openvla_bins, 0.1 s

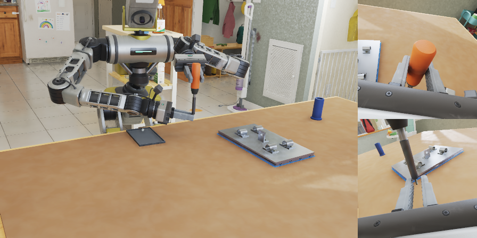R 42 -9 1357, 98 20 3, -4 33 -94, 16. L 60 -140 1304, 21 68 -71, -97 4 -24, 30. Base. Camera 1285, 4 -94 -34

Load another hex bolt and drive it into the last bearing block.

128 128 128 128 128 128 34 128 128 128 128 128 128 46 128 128 128
